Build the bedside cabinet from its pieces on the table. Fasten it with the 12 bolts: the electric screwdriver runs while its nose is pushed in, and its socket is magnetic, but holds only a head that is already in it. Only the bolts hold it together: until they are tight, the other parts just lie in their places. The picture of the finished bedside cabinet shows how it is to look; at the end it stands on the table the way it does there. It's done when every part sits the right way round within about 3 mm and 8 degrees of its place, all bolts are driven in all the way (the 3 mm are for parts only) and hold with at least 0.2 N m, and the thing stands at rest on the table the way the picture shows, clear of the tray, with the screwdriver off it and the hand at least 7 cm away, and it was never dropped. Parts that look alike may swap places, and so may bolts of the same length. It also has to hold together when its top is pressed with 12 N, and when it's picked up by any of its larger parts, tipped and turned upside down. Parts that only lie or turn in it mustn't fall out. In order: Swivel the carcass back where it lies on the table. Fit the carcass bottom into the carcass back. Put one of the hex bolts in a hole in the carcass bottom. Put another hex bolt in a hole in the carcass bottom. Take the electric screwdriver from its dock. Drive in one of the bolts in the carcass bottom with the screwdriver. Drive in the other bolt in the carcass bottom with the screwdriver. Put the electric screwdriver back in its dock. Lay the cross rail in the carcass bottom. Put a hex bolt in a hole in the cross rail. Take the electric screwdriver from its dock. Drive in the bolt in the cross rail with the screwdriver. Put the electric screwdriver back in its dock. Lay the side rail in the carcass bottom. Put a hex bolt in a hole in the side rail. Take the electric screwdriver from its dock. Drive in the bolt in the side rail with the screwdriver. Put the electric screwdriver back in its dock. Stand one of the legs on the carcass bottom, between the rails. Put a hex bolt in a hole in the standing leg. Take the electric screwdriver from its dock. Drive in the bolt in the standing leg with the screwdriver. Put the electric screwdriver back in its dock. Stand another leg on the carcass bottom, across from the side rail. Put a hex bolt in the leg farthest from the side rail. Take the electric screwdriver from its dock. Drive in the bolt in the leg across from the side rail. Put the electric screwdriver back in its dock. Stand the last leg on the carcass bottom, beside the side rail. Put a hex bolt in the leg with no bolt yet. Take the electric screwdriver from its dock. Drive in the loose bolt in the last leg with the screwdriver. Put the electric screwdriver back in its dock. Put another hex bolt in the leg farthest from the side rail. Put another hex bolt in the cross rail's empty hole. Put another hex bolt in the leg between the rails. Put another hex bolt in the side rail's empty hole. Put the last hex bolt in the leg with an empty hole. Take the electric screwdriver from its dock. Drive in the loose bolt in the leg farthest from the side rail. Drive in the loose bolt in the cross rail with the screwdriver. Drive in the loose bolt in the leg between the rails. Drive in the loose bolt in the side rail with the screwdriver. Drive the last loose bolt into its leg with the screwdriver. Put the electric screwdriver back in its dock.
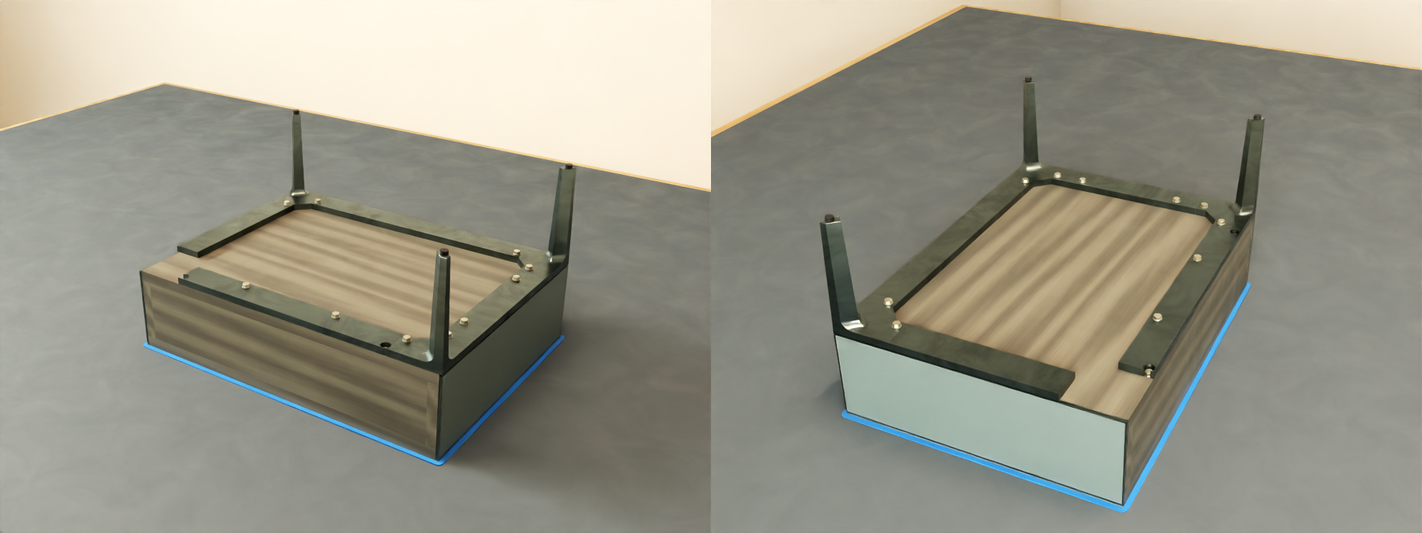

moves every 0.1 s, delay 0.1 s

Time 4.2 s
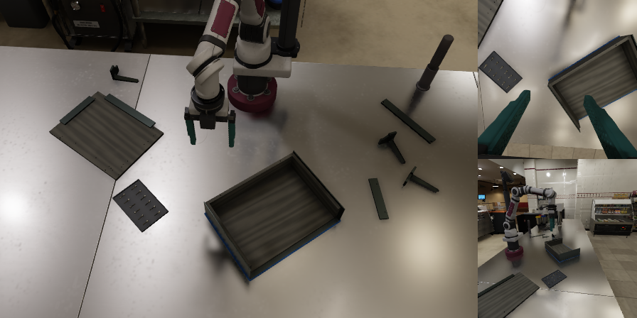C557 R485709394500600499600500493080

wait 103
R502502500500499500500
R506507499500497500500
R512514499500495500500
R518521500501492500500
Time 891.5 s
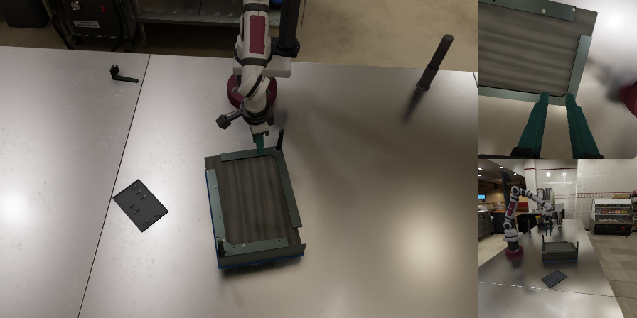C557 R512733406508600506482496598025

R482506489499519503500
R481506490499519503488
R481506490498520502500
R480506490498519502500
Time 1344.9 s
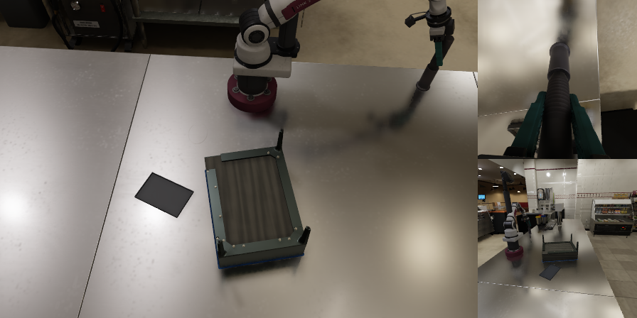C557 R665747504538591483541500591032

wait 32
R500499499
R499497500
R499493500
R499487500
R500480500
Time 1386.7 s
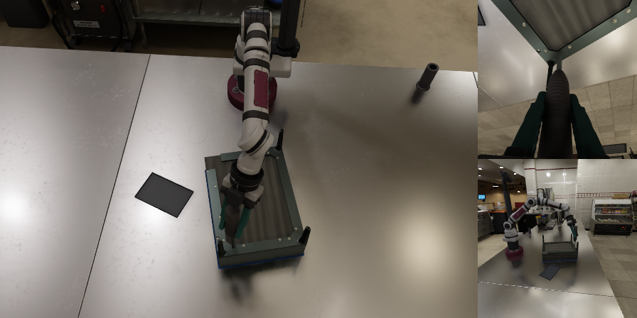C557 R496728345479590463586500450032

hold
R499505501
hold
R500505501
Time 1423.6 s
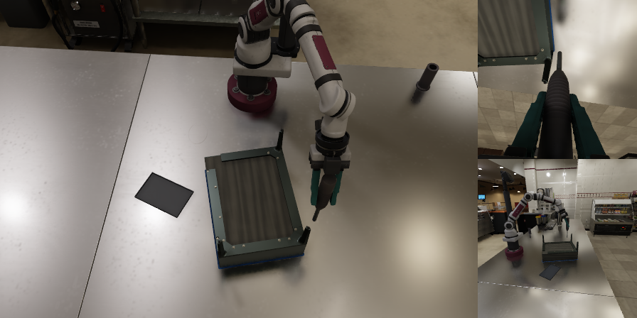C557 R552719360501591459600501504032

R554498517501484500500
R554499520501484500500
R552500521501484500500
R551500523501483499500
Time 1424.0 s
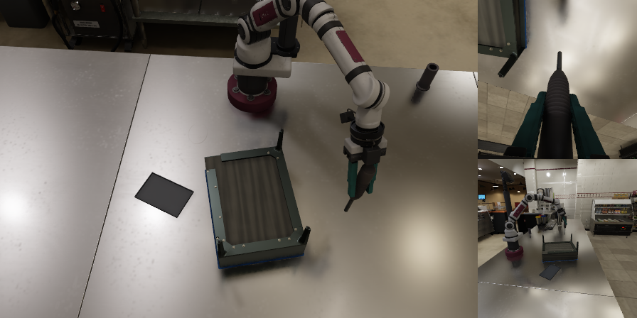C557 R577718368510592462596502529032

R550500525500483499500
R548500527500484499500
R546499530501484500500
R545499532501484500500
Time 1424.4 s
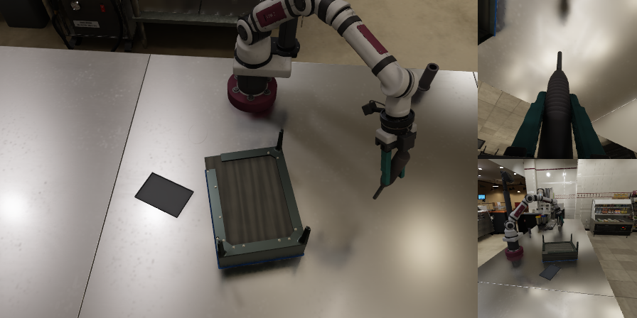C557 R597719378518592465586502550032

R545498534501483500500
R544498535501483499500
R545500537500484499500
R543501539500484499500
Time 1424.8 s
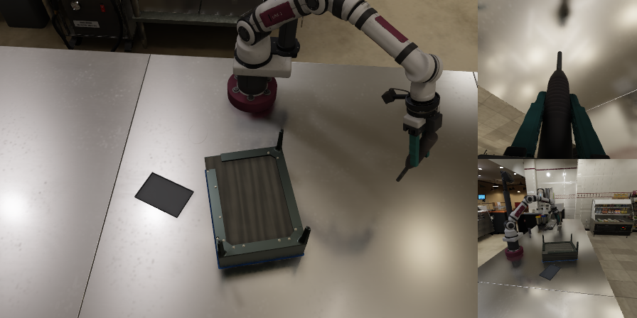C557 R616718392526592471572502569032

R540500542501484499500
R536499544501484499500
R533498545500484500500
R531496545500484500500
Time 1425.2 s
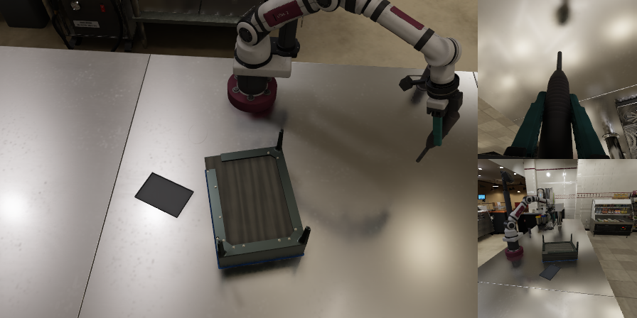C557 R631719408531592477557501582032

R530495545501484499500
R529496546501484499500
R528497548501483499500
R527498550501484499500
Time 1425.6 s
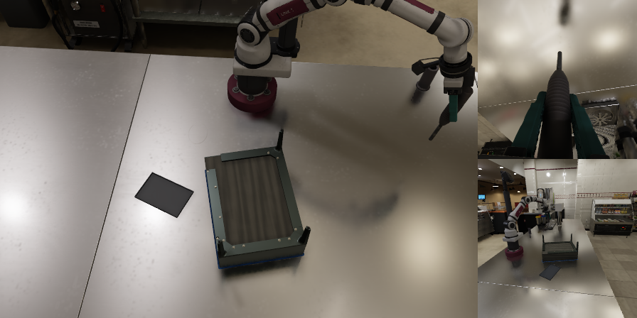C557 R643717426535592485537501593032

R525498551501484499500
R522498553500484499500
R517498554500484499500
R514498553501484499500
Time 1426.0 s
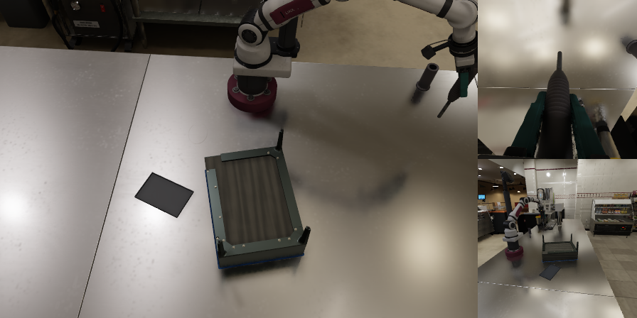C557 R654717448539592494514501599032

R514498553501484499500
R514497554501484499500
R513496555501484499500
R512495555501484499500
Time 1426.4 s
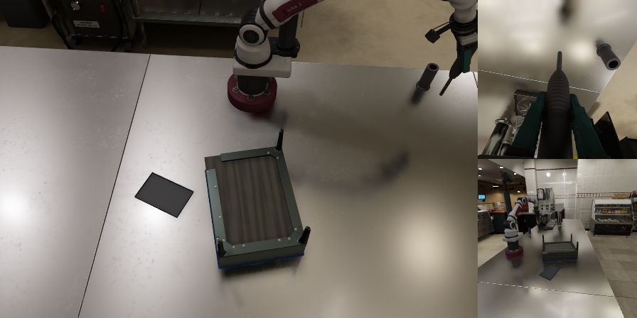C557 R661716473540592504489500599032

R509495556500484499500
R506497554500485499500
R504502549501486499500
R503507540501488499500
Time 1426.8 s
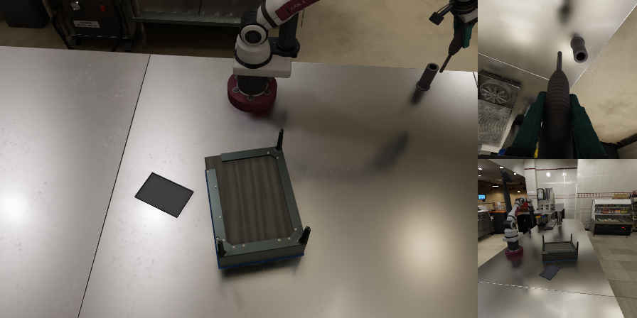C557 R664715496539591513467501594032

R502512529501491499500
R501519518501495499500
R501526509501497499500
R501531502
